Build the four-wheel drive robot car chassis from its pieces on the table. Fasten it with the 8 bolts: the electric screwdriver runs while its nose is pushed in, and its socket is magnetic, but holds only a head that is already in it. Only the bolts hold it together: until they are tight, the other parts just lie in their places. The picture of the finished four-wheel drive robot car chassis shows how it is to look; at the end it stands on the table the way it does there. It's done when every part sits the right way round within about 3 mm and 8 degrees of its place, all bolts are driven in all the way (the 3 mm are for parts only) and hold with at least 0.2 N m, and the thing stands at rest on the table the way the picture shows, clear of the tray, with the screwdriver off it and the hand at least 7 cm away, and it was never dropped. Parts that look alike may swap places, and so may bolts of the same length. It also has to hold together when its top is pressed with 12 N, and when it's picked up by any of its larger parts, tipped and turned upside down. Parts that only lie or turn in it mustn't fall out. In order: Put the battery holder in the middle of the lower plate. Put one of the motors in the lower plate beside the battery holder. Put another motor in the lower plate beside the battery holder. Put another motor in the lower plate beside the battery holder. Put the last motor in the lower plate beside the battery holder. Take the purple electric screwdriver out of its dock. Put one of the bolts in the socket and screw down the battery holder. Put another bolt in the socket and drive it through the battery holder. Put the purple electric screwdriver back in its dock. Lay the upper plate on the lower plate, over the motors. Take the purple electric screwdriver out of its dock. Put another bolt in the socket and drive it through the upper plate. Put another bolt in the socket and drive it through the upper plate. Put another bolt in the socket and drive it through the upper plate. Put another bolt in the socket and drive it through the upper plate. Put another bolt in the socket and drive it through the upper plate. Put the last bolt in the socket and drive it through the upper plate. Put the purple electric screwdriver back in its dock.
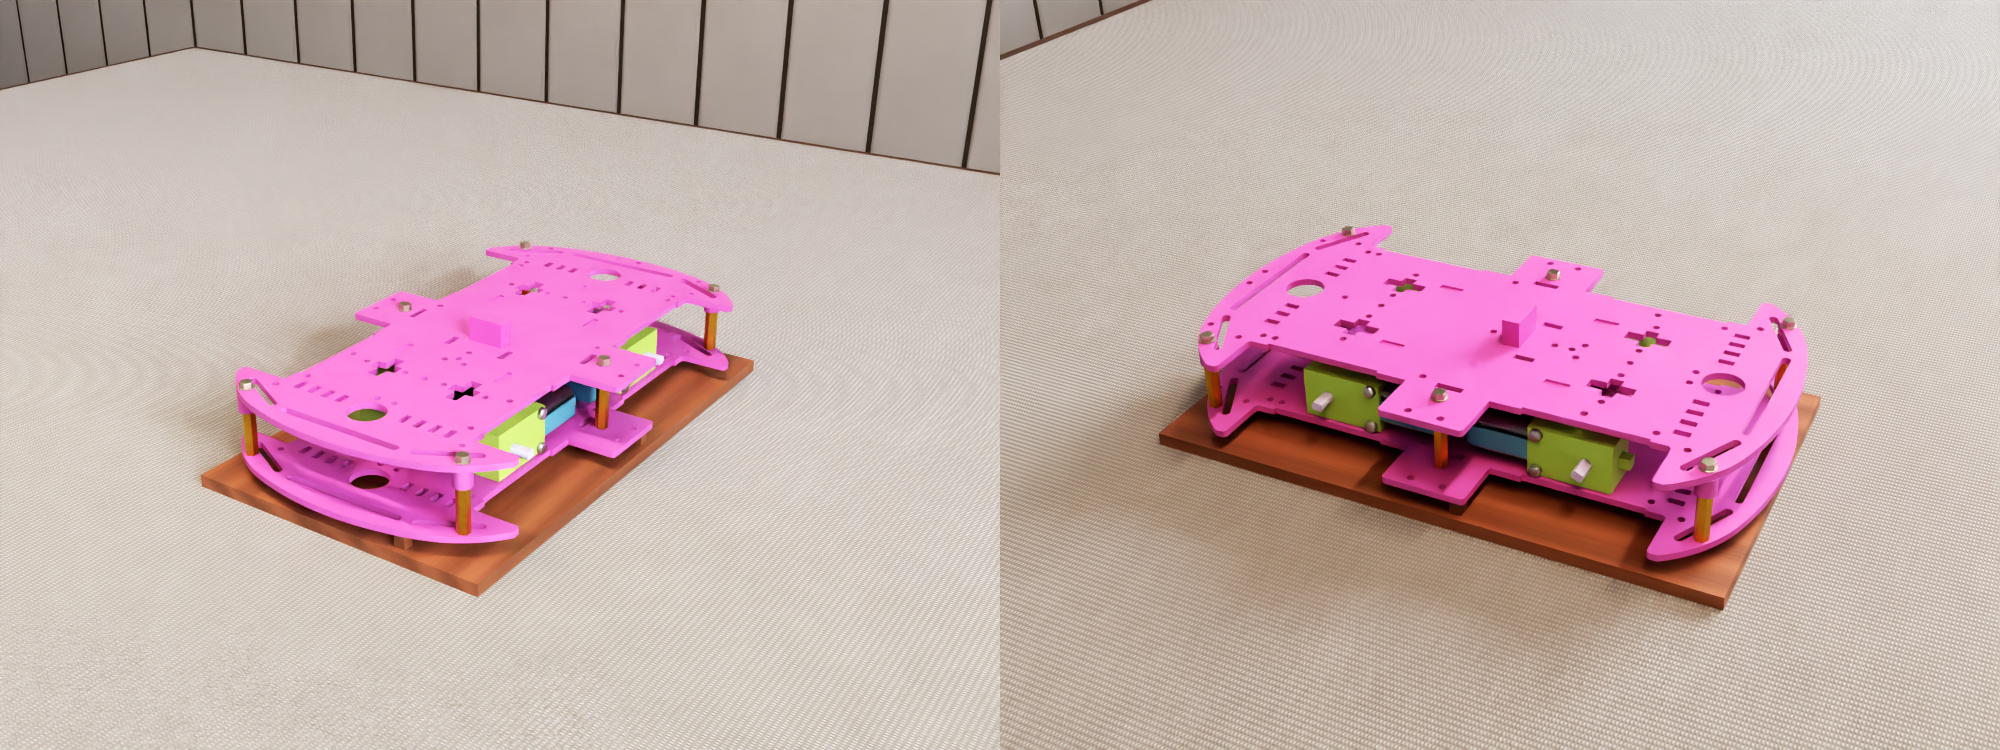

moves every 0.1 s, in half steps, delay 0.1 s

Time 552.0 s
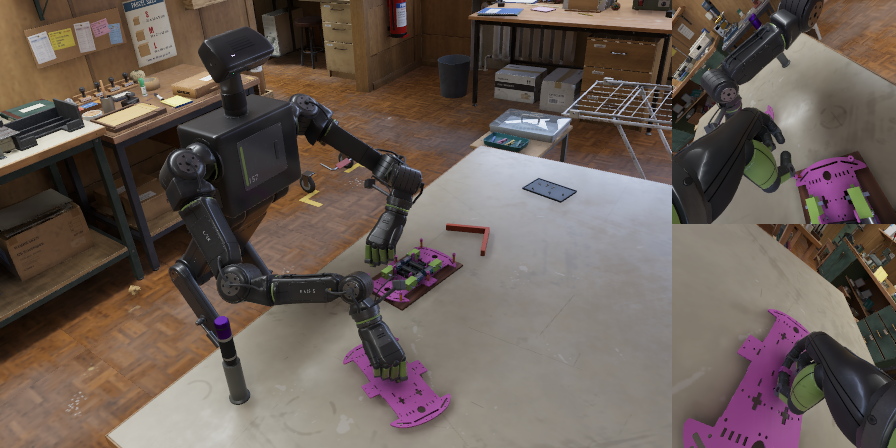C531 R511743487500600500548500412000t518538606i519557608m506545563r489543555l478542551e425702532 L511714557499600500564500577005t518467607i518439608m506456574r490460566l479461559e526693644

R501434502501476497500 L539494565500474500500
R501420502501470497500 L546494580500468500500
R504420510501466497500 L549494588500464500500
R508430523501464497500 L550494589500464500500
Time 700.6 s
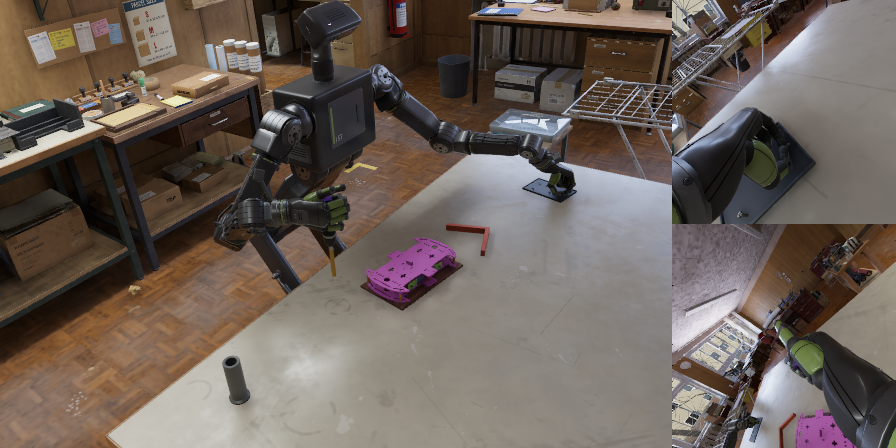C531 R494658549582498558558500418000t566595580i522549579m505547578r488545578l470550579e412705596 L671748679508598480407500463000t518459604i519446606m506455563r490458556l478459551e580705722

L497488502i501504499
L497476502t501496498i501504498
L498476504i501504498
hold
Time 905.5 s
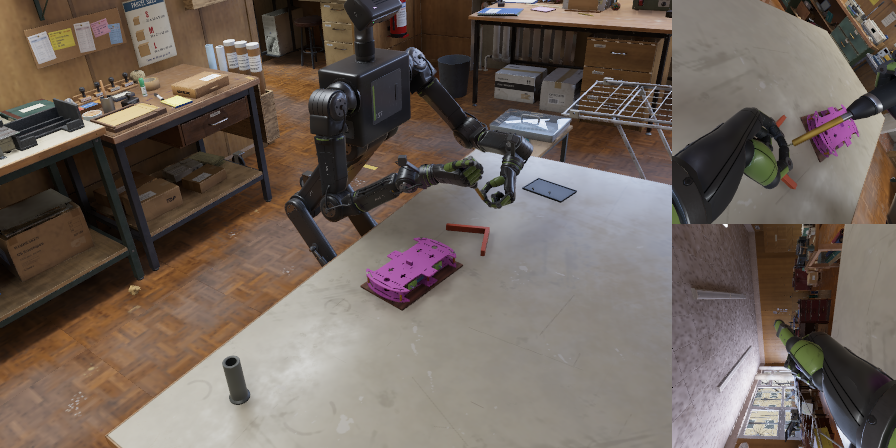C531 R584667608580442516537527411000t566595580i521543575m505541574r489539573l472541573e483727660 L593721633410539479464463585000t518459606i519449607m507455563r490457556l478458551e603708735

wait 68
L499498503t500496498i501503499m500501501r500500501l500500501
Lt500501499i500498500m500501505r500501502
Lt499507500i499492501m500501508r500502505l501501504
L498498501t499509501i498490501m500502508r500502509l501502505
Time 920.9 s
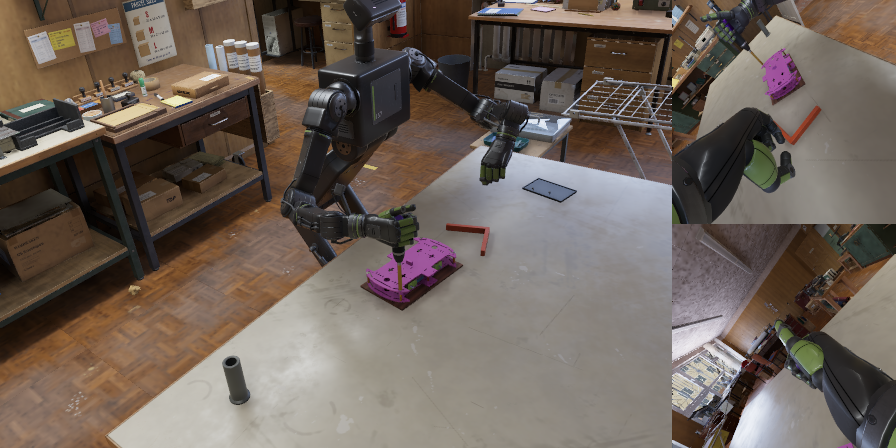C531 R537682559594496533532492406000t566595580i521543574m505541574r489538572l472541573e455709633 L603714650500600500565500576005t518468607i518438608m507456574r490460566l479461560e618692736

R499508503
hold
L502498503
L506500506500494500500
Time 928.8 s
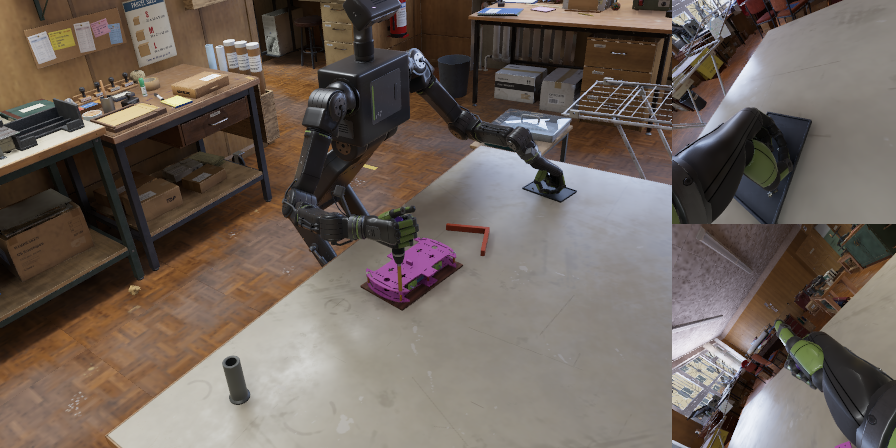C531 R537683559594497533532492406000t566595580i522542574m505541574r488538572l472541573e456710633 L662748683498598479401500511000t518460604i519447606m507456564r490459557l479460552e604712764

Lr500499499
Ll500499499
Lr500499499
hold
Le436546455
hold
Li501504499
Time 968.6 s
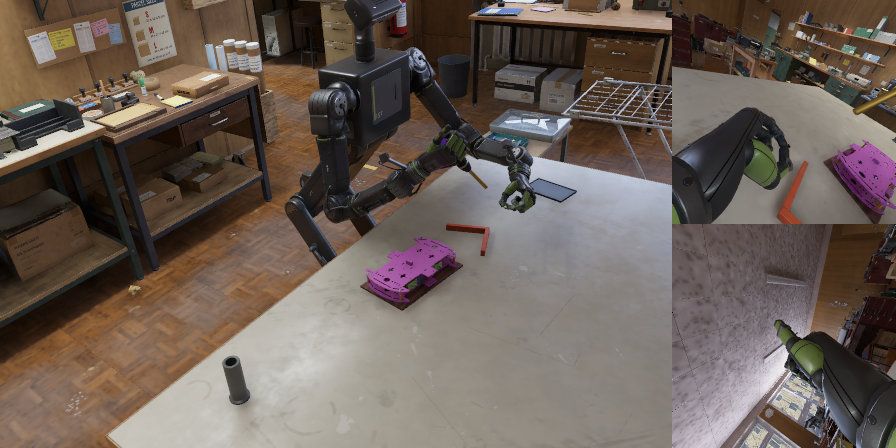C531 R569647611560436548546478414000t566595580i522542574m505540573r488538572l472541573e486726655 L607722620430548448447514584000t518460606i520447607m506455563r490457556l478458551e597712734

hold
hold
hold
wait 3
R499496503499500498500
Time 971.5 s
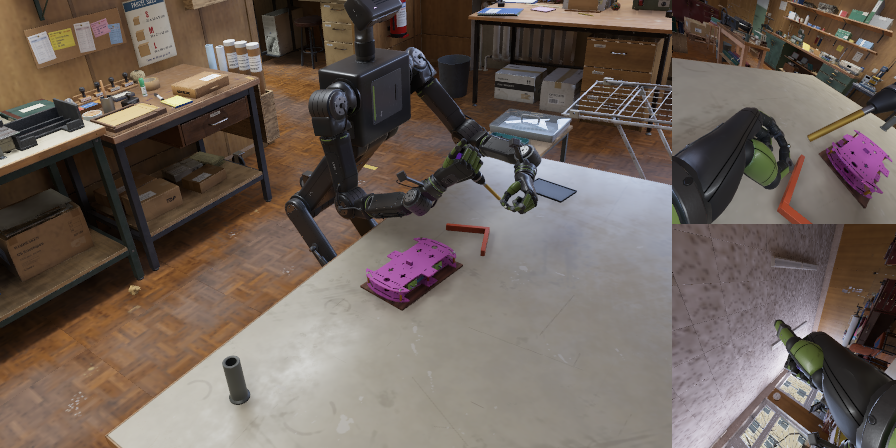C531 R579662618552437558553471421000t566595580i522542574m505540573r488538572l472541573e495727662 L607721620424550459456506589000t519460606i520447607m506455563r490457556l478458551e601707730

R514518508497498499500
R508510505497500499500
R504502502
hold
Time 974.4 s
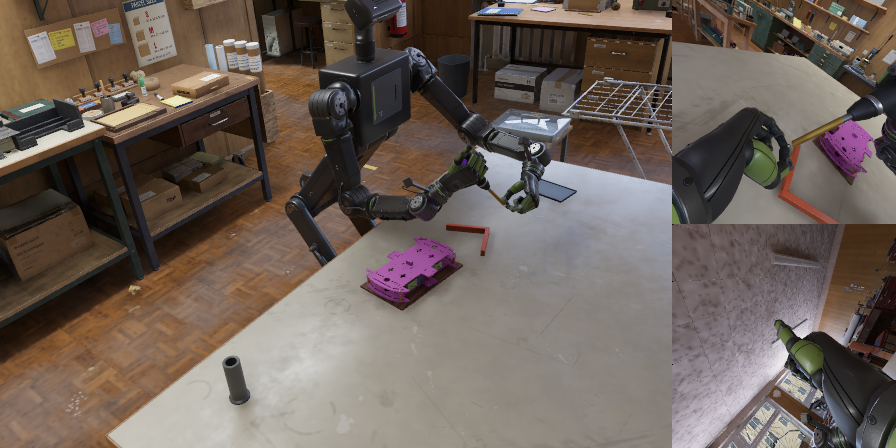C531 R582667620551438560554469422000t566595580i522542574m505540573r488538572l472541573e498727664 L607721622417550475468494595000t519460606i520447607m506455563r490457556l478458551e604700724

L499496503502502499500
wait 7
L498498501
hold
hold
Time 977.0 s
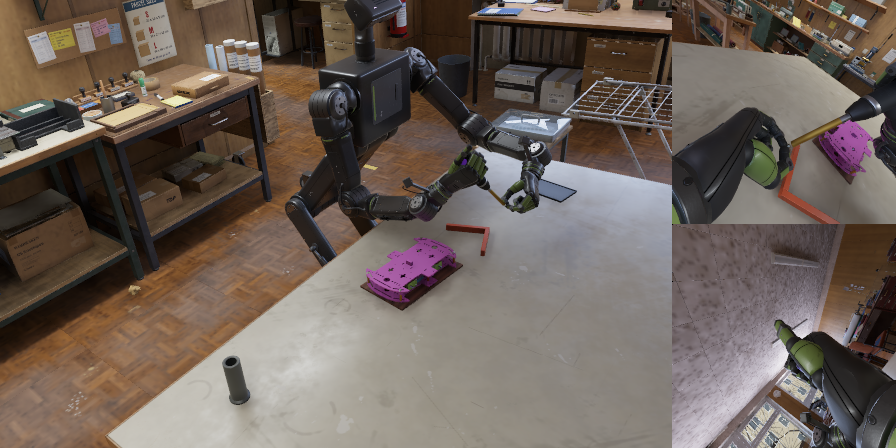C531 R582667619551438560554469422000t566595580i522542574m505540573r488538572l472541573e498727664 L607721622417550476469494595000t519460606i520447607m506455563r490457556l478458551e604701725

L497496502491488496500
L496494500
L496492500497496499500
L497494502494494499500
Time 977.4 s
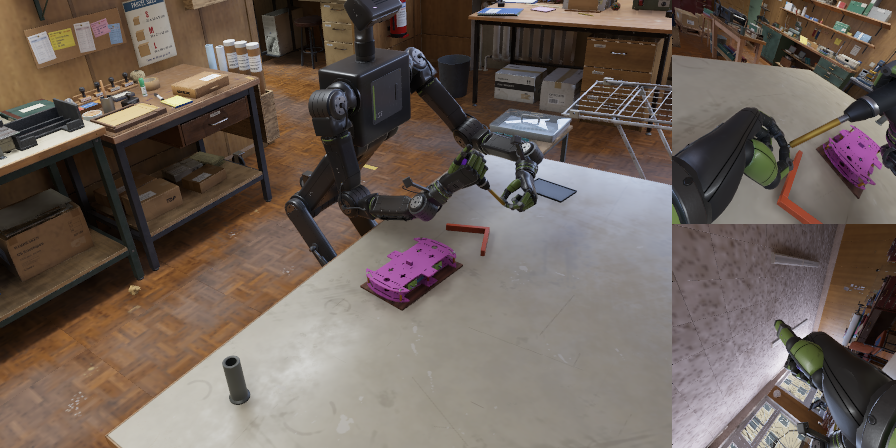C531 R582667620551438560554469422000t566595580i522542574m505540573r488538572l472541573e498727664 L606720622422551464459503591000t519460606i520447607m506455563r490457556l478458551e602706729

L497496502492492498500
L497496502493492497500
L497498502500498500500
L497498499504506502500
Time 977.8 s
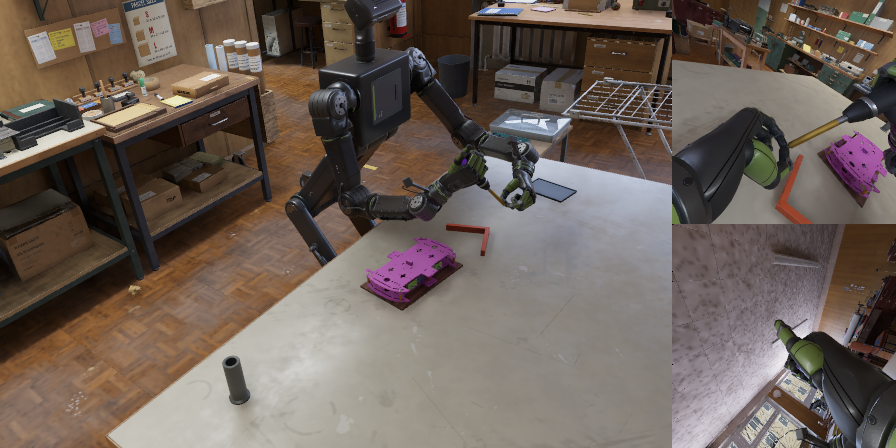C531 R582667620551438560555469422000t566595580i522542574m505540573r488538572l472541573e498727664 L606720621425550457454507589000t518460606i520447607m506455563r490457556l478458551e600709732

L501498497509514504500
L501496497512516504500
L500494500509514504500
L499496503507508503500
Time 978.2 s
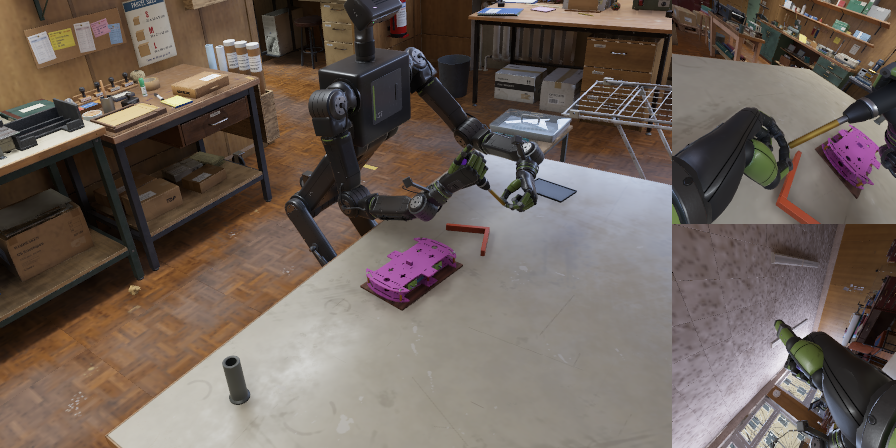C531 R582667619551438560554469422000t566595580i522542574m505540573r488538572l472541573e498727664 L606720621420550466461500592000t518460606i520447607m506455563r490457556l478458551e603704728

L499496506500500500500
L497496507493492497500
L498496504493490497500
L498496501493492497500
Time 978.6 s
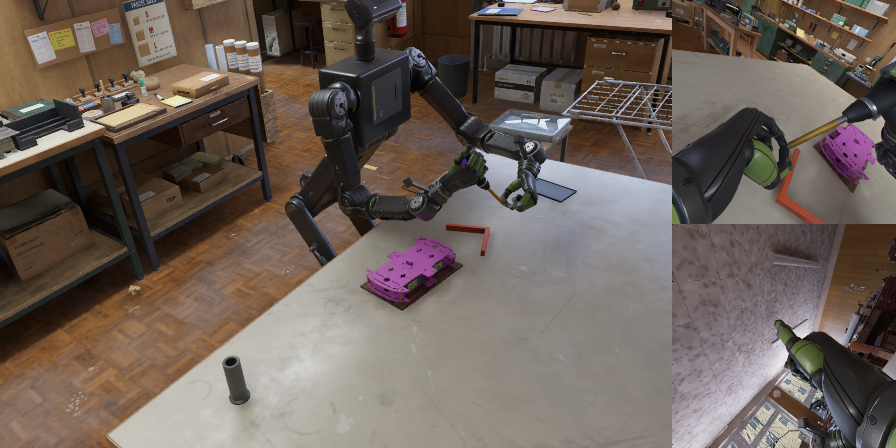C531 R582667620551438560554469422000t566595580i522542574m505540573r488538572l472541573e498727664 L606720622419550469463499593000t518460606i520447607m506455563r490457556l478458551e603704728

L497496499
hold
L499500503
L502504503
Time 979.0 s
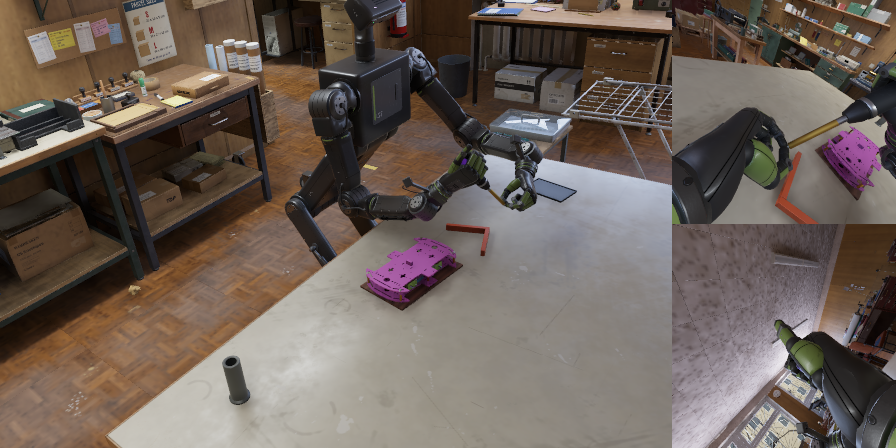C531 R582667620551438560554469422000t566595580i522542574m505540573r488538572l472541573e498727664 L606720621422550463459503591000t518460606i520447607m506455563r490457556l478458551e602706729

L506508506500498500500
L506506506
hold
L501500502
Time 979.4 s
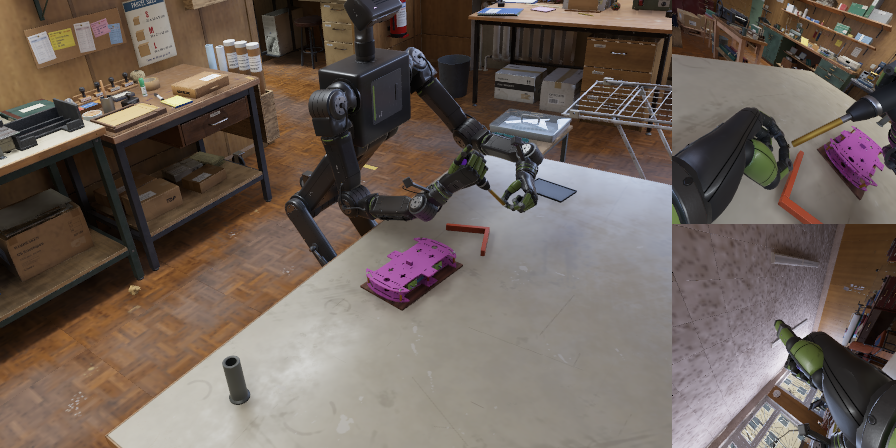C531 R582667620551438560555469422000t566595580i522542574m505540573r488538572l472541573e498727664 L607721622422550462458503591000t518460606i520447607m506455563r490457556l478458551e602706730

hold
hold
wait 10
Lt502495497
hold
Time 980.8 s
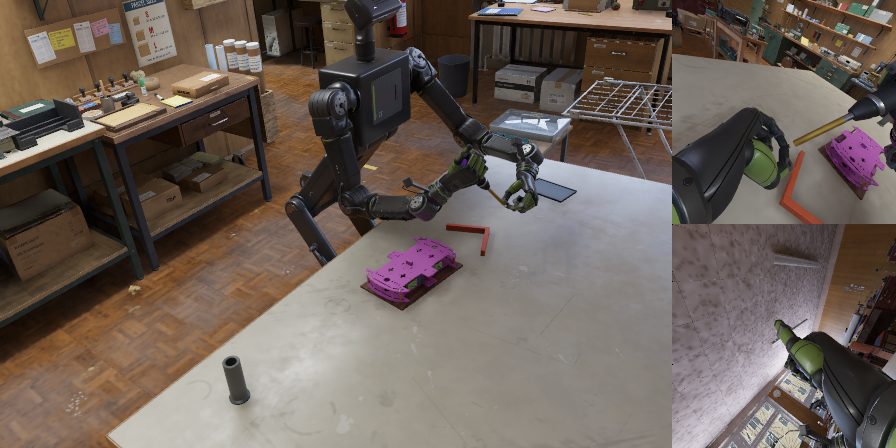C531 R582667620551438560554469422000t566595580i522542574m505540573r488538572l472541573e498727664 L607722622422550462458503591000t518460606i520447607m506455563r490457556l478458551e602706730

hold
Lt501495497
hold
hold
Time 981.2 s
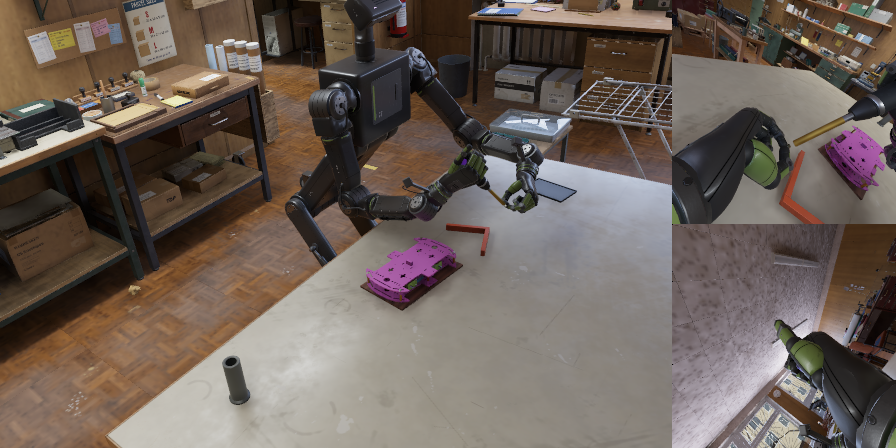C531 R582667620551438560554469422000t566595580i522542574m505540573r488538572l472541573e498727664 L607722622422550462458503591000t519460606i520447607m506455563r490457556l478458551e602706730

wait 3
L497494502497498499500
L493490500496496498500
L491488501496496498500
L494490502
L497494502497496499500
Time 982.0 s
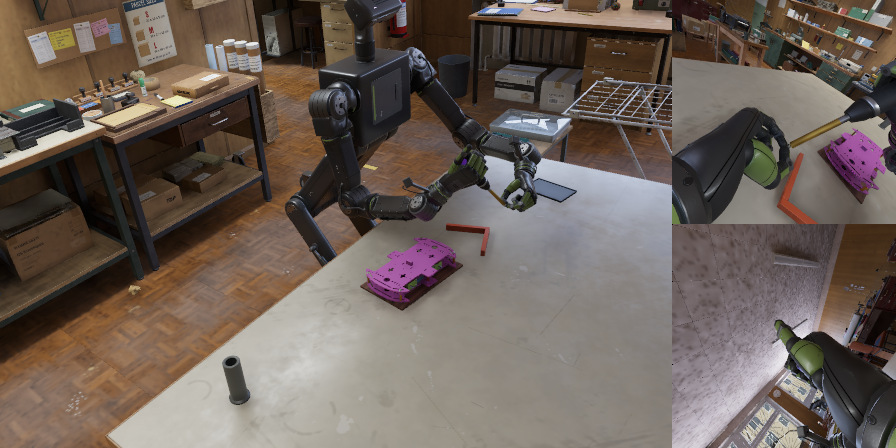C531 R582667620551438560554469422000t566595580i522542574m505540573r488538572l472541573e498727664 L606720622423550460456505590000t519460606i520447607m506455563r490457556l478458551e601707731

L497494502494494499500
L497496502494492499500
L498494501493492497500
L498494501497498499500
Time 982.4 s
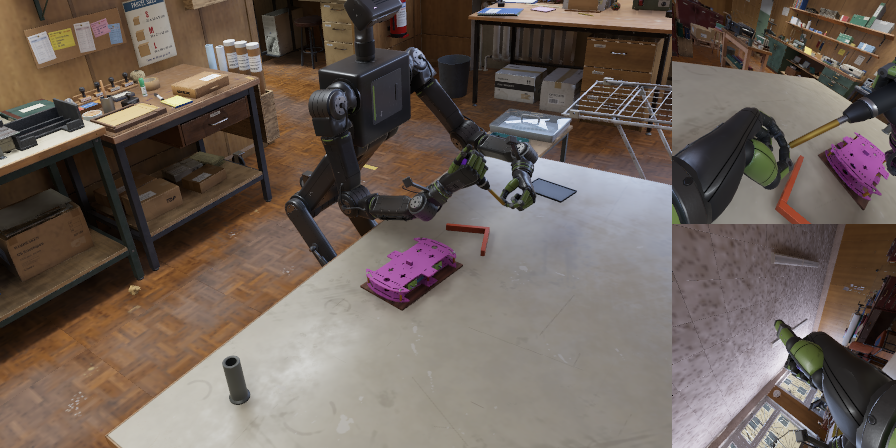C531 R582667620551438560554469422000t566595580i522542574m505540573r488538572l472541573e498727664 L606720621426550455453508588000t518460606i520447607m506455563r490457556l478458551e600709733

L498494501504506502500
R499498503 L498494501509512504500
L497496502512516504500
L497496502509514504500
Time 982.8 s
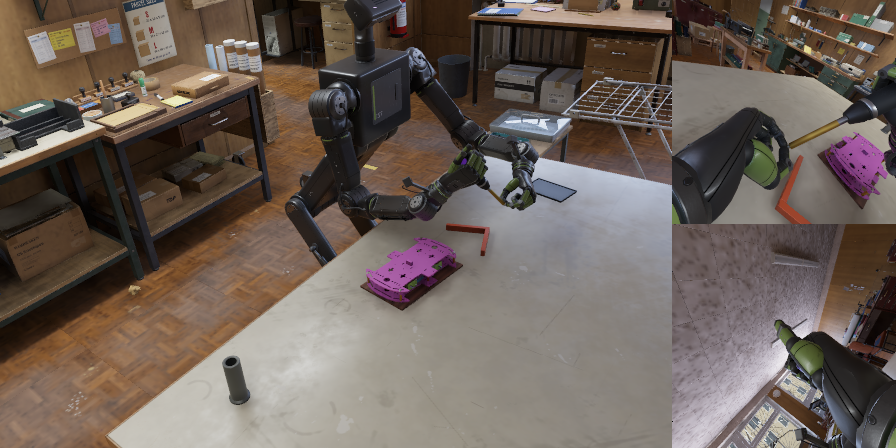C531 R582667620551438560555469422000t566595580i522542574m505540573r488538572l472541573e498727664 L606720622424550458455506589000t518460606i520447607m506455563r490457556l478458551e601708732

L496496500507508503500
L496498500502502499500
L496498500495494496500
L496496500493490497500
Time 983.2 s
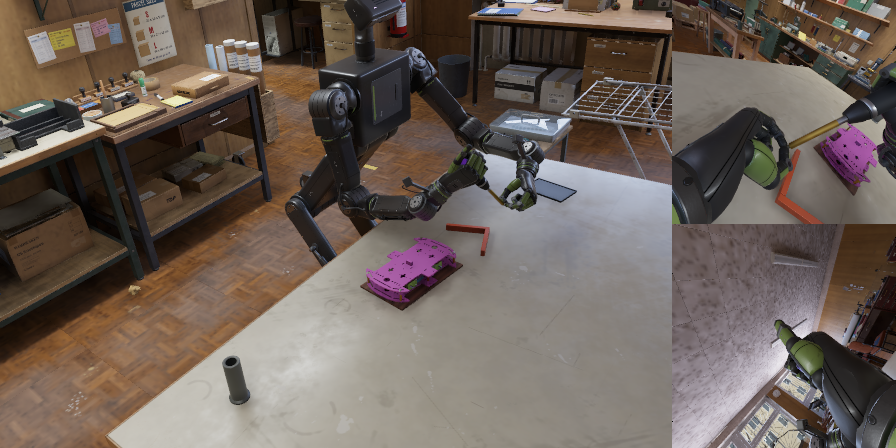C531 R582667620551438560555470422000t566595580i522542574m505540573r488538572l472541573e497727664 L606720622420550466461500592000t518460606i520447607m506455563r490457556l478458551e603705729

L497494502492490498500
hold
L497494499
L498496501
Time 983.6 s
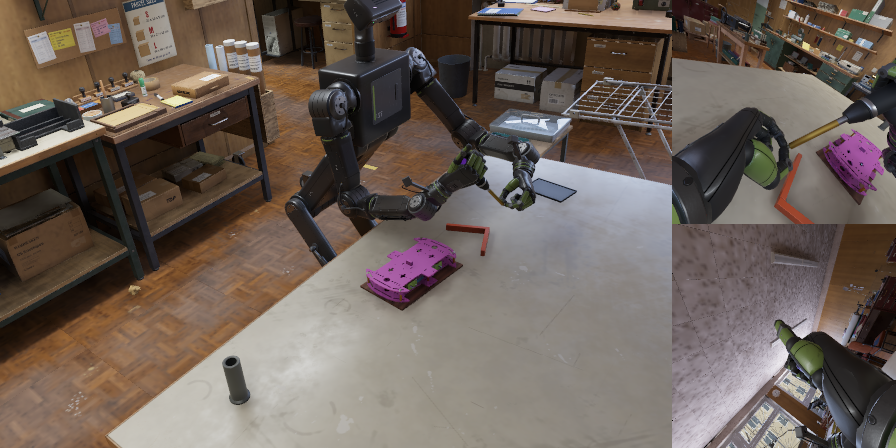C531 R582667620551439560555470422000t566595580i522542574m505540573r488538572l472541573e497727664 L606720622423550459456505589000t518460606i520447607m506455563r490457556l478458551e601708731

L502500503
L503504505
L506506506
L503506505
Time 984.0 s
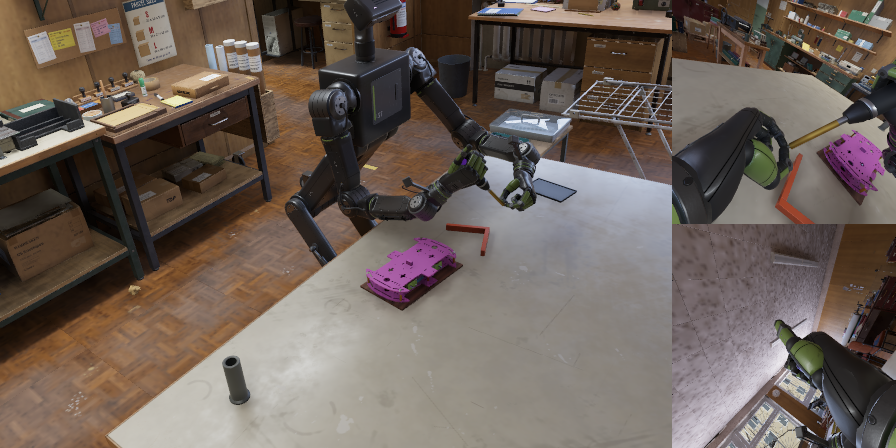C531 R582667620551438560555470422000t566595580i522542574m505540573r488538572l472541573e497727664 L606720622423549459456506590000t518460606i520447607m506455563r490457556l478458551e601708731

hold
hold
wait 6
Lt502495497
hold
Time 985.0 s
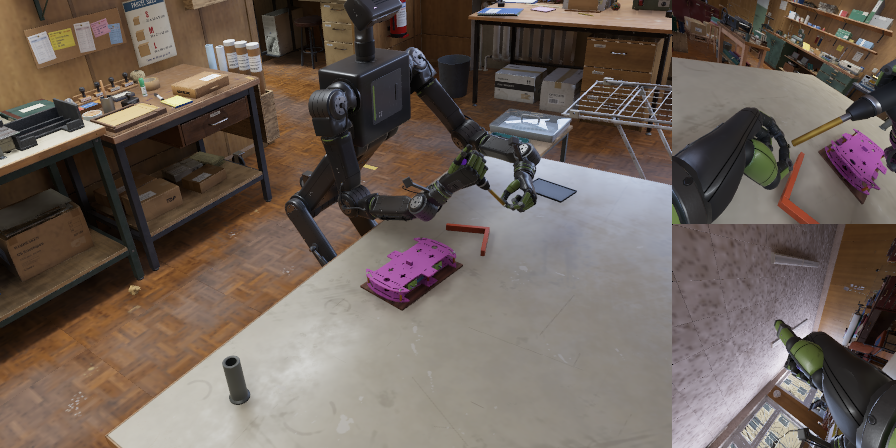C531 R582667620551438560554469422000t566595580i522542574m505540573r488538572l472541573e498727665 L607721622424550459456505589000t518460606i520447607m506455563r490457556l478458551e601708732

hold
hold
hold
hold
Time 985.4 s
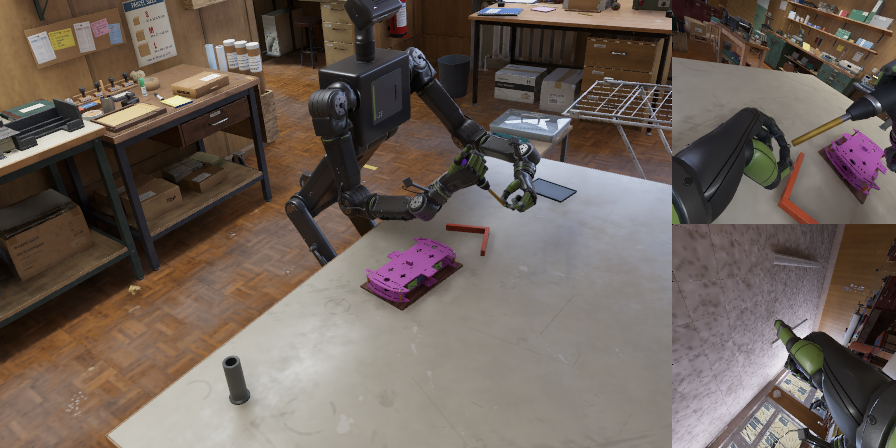C531 R582667620551438560554469422000t566595580i522542574m505540573r488538572l472541573e498727665 L607721622424550459456505589000t519460606i520447607m506455563r490457556l478458551e601708732

hold
Lt500495497
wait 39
Lt499495497
hold
R498496504 L498496504
R494496513 L496496512t500495497
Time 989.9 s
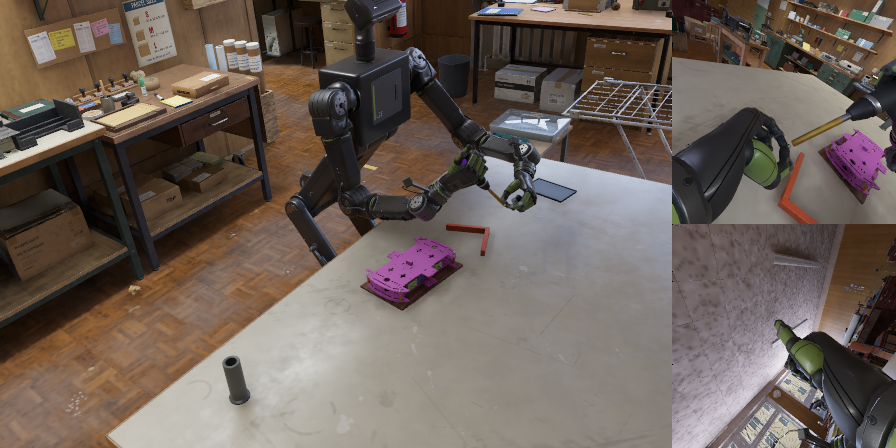C531 R582667620551438560554469422000t566595580i522542574m505540573r488538572l472541573e498727665 L607721622424550459456506589000t519460606i520447607m506455563r490457556l478458551e601708732

R490498525 L492496524
R483496544e471508521 L485496543e503516546
R477496557e453510523 L479496556
R475496566 L473498565
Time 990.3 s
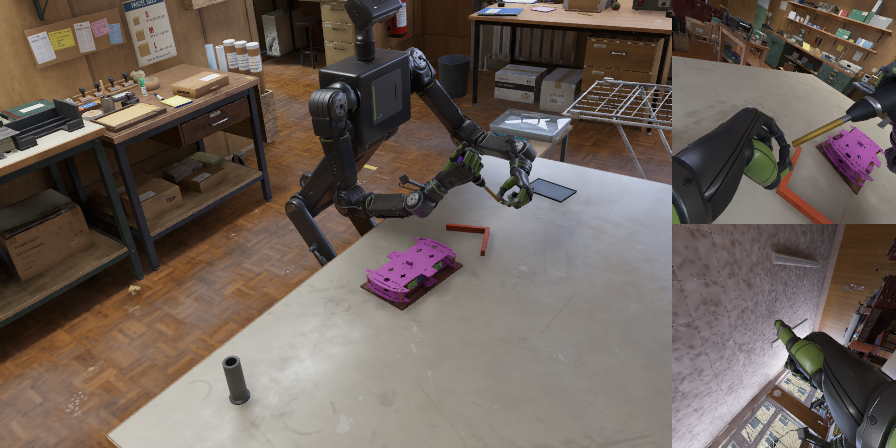C531 R580667625551438560554470422000t566595580i522542574m505540573r488538572l472541573e494728668 L605721627424550459455505589000t519460606i520447607m506455563r490457556l478458551e601710737

R474496567 L470500569
R471496566 L472502572
R470498564e458500546 L474500571
R471496563e449498532 L475498566
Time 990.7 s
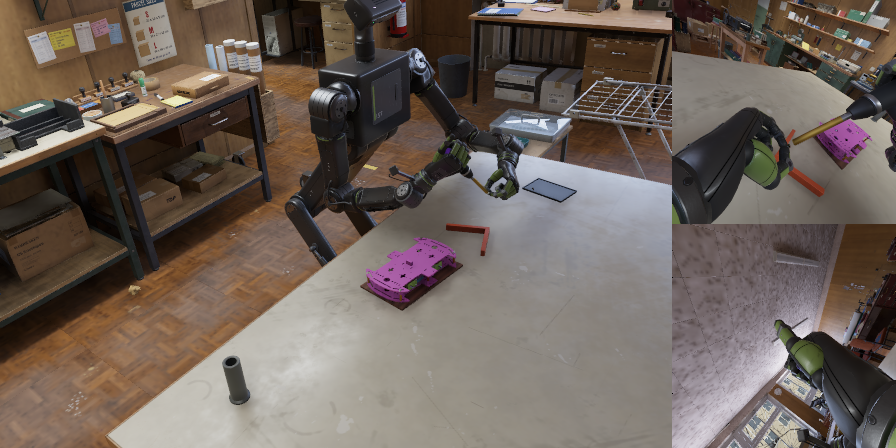C531 R574667641551438559554470422000t566595580i522542574m505540573r488538572l472541573e485729678 L599721644424550459455506589000t519460606i520447607m506455563r490457556l478458551e599716753

R475494558 L478498554
R483496540 L483498537
R489496524 L491498523
hold
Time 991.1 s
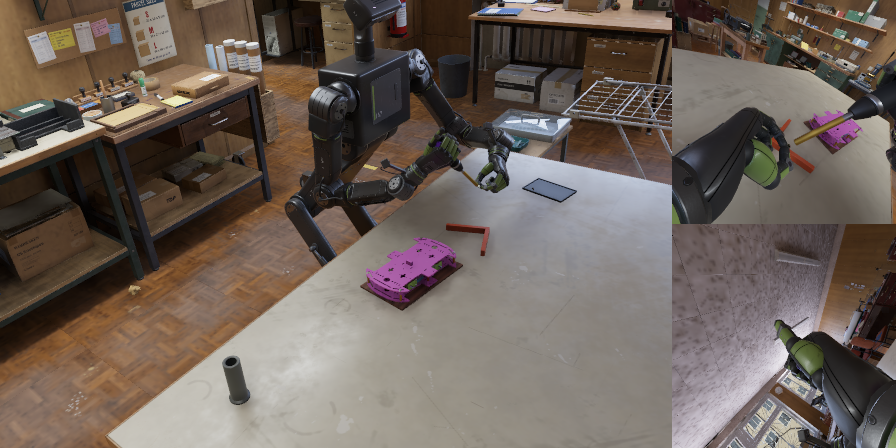C531 R570667651551438559554470422000t566595580i522542574m505540573r488538572l472541573e477729685 L595721654424550459455506589000t519460606i520447607m506455563r490457556l478458551e597717765

R498498501 L498498501
hold
hold
R498496501
L498498501
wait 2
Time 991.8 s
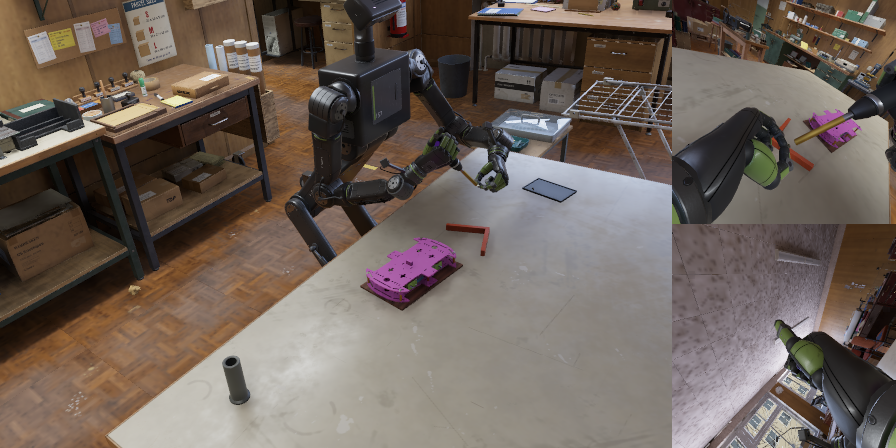C531 R569666652551438560555469422000t566595580i522542574m505540573r488538572l472541573e477728686 L595721655424550459456506589000t519460606i520447607m506455563r490457556l478458551e597717766

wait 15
L497498499499500498500
L495496496495504496500
L493494493491508496500
L494494494493506497500
L495494496
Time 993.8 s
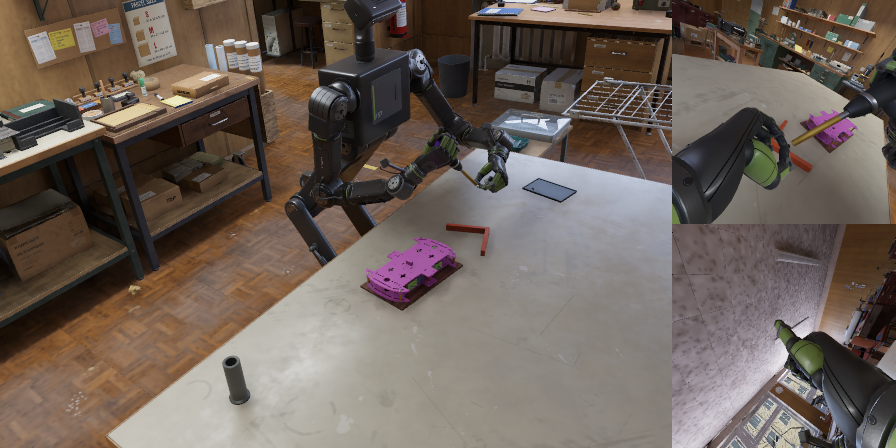C531 R569666652551438560555469422000t566595580i522542574m505540573r488538572l472541573e477728686 L594721654423549459459510591000t519460606i520447607m506455563r490457556l478458551e596717765

L494494499
L496494498
L497496499497496499500
L498496501493492497500
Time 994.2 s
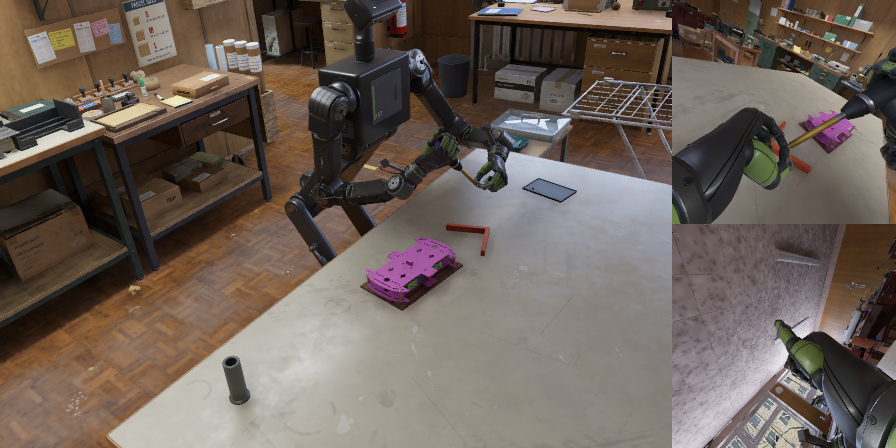C531 R569666652551438560554469422000t566595580i522542574m505540573r488538572l472541573e477728686 L593720653423550459459511591000t519460606i520447607m506455563r490457556l478458551e596717764

L498496504493492497500
L498496504494492499500
L497498502500500500500
L497498499507508503500
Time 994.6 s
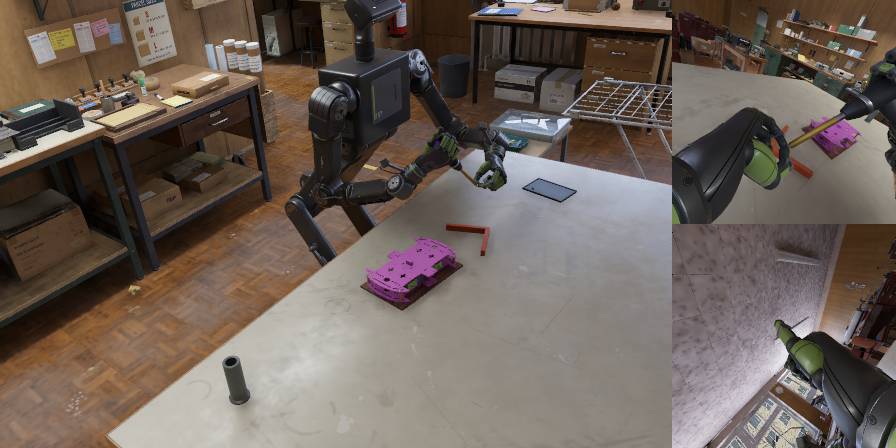C531 R569666652551438560555469422000t566595580i522542574m505540573r488538572l472541573e477728686 L593719654427549453454515588000t519460606i520447607m506455563r490457556l478458551e594719767

L498498497510514505500
L496498498512516504500
L496498498508512502500
L499498498506508501500
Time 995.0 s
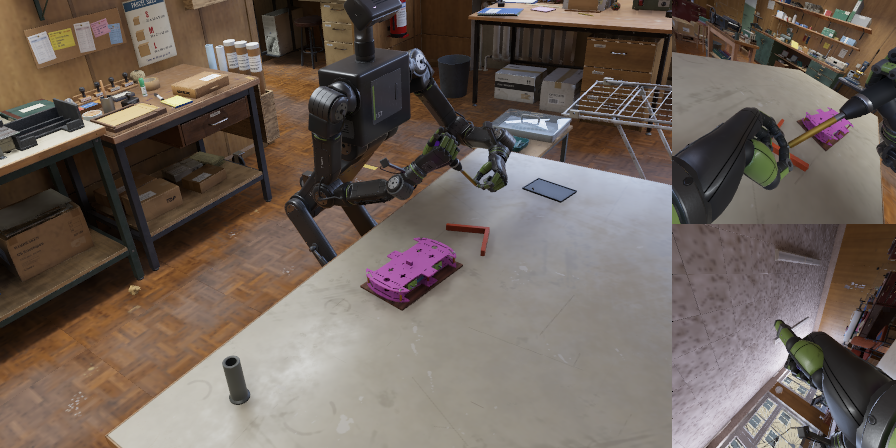C531 R569666652551438560554469422000t566595580i522542574m505540573r488538572l472541573e476728686 L593720654421550463462508592000t518460606i520447607m506455563r490457556l478458551e598717763

L499496498500500500500
L500494500496494498500
L498496501503502501500
L498498501512516504500
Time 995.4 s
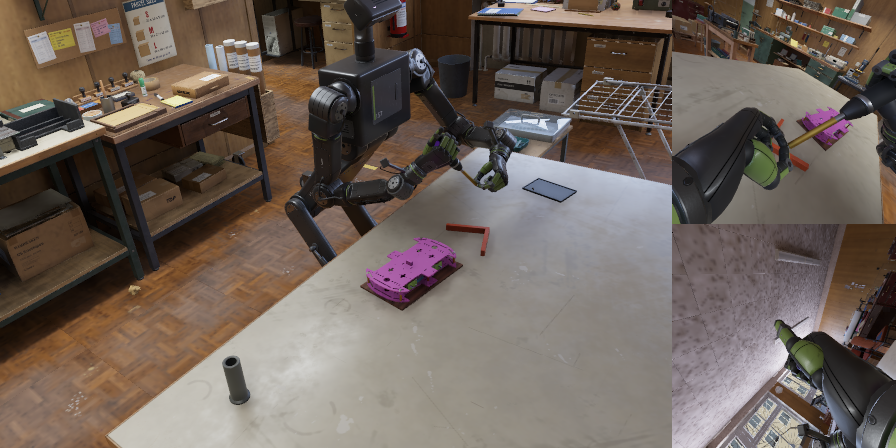C531 R569666652551438560554469422000t566595580i522542574m505540573r488538572l472541573e476728686 L593719653421550464463507593000t518460606i520447607m506455563r490457556l478458551e598716762

L501498497518524505500
L501498497519526507500
L499498498519524507500
L497498499519524507500
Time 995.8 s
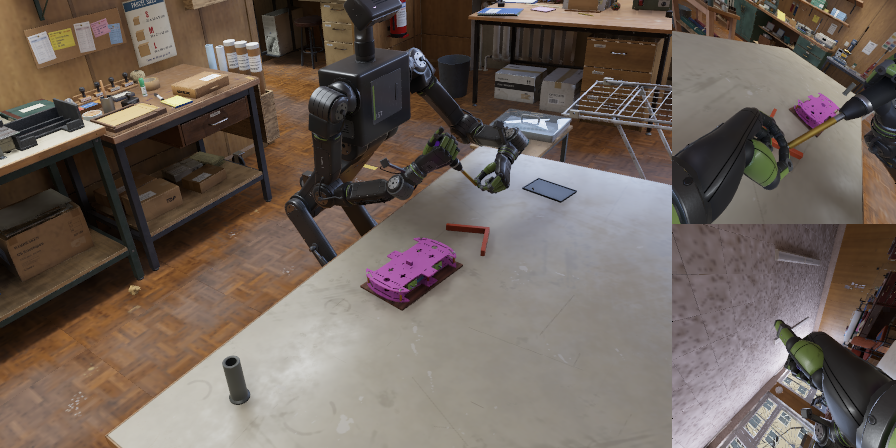C531 R569666652551438560554469422000t566595580i522542574m505540573r488538572l472541573e477728686 L593719654415549483478495597000t518460606i520447607m506455563r490457556l478458551e604712755

L497500499520524506500
L499500498520524506500
L498500497519524507500
L500500496519524507500
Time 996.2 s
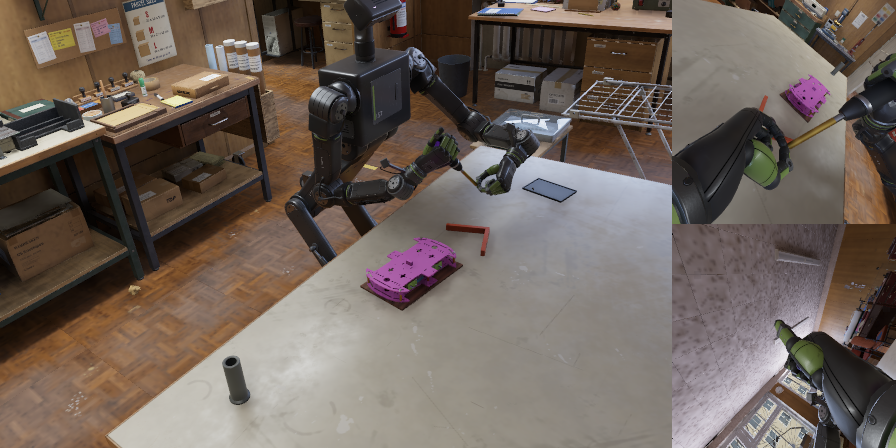C531 R569667652551438560554470422000t566595580i522542574m505540573r488538572l472541573e477728686 L593719654411545509499478598000t518460606i520447607m506455563r490457556l478458551e609706745

L501498497519526507500
L500498500520526506500
L498498501518524505500e508458445
Re495500492 L498500501518524505500
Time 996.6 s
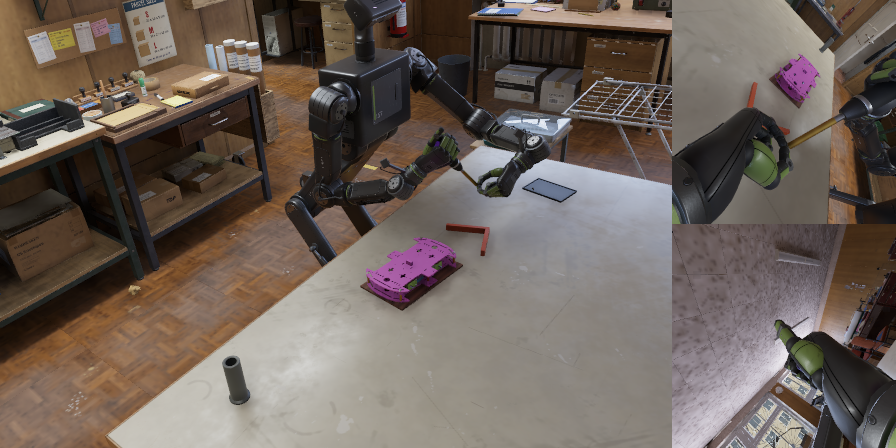C531 R569667652551438560554469422000t566595580i522542574m505540573r488538572l472541573e477728687 L593719654412537529516466593000t519460606i520447607m506455563r490457556l478458551e611699732

L498500501519524507500
L496498500518522505500
L497496499e500472469
L498496501499500498500
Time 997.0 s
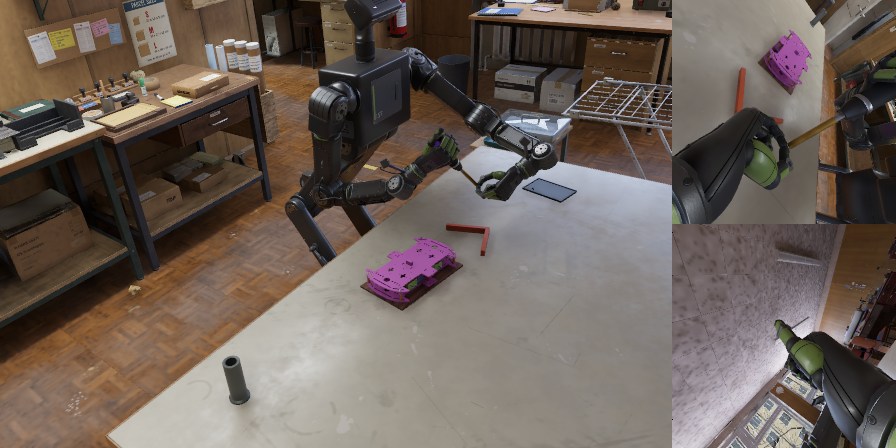C531 R569666652551438560554469422000t566595580i522542574m505540573r488538572l472541573e476728686 L593719655418527550535454582000t518460606i520447607m506455563r490457556l478458551e610690719

L499496503497496499500
hold
L501500502e503492498
L503504501
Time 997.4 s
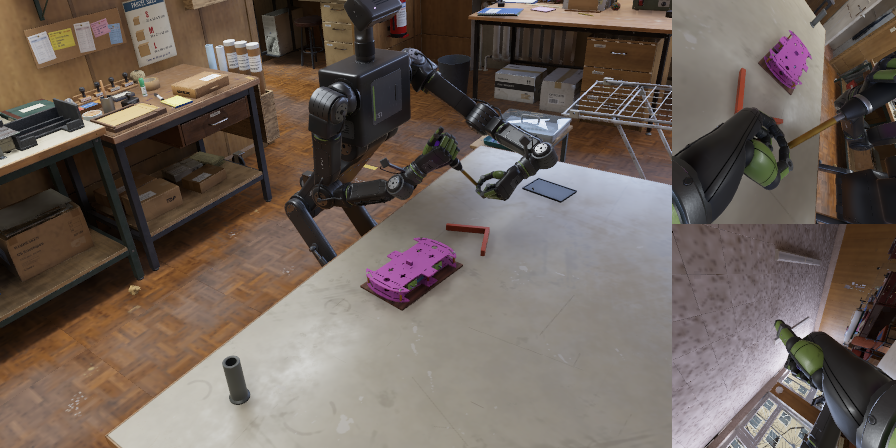C531 R569666652551438560554469422000t566595580i522542574m505540573r488538572l472541573e476729685 L593719655417528549534455583000t518460606i520447607m506455563r490457556l478458551e611689720

L506506501
L505508504
L503504505
Lt501494497
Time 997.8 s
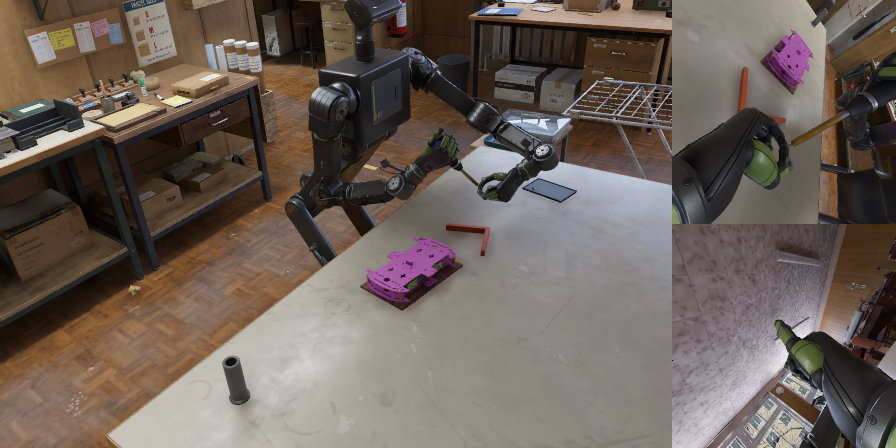C531 R569666652551438560554469422000t566595580i522542574m505540573r488538572l472541573e476728686 L594721655417528549534455583000t518459605i520449606m506455563r490457556l478458551e611688719

Lt500495498
L498498501
Li500504498
hold
hold
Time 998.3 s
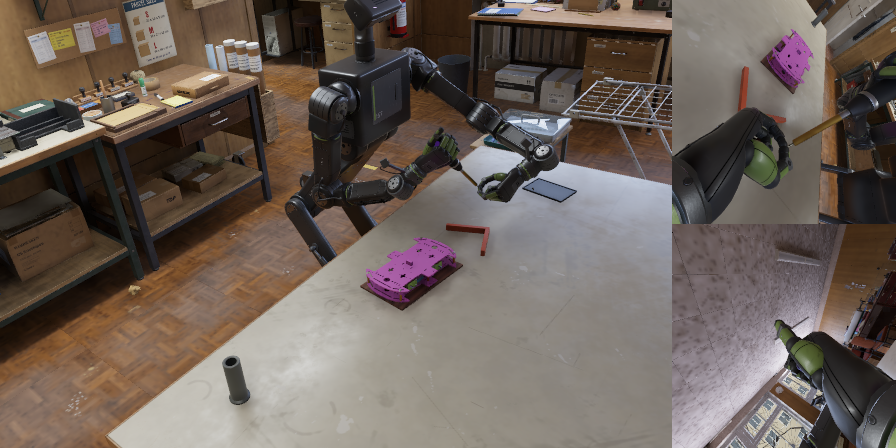C531 R569667652551438560554469422000t566595580i522542574m505540573r488538572l472541573e476728686 L594721655417528549534455583000t518459606i519449607m506455563r490457556l478458551e611688719

Lt500495497
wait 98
Li501504498
Lt500499498i500501499m500500502r500501502l500501501
Lt500505500i499494501m500501507r500502506l501502505
Lt500508501i499491501m500503508r500504507l500501505
Lt500508501i499491501m500501508r500502507l500501504
Lm500500505
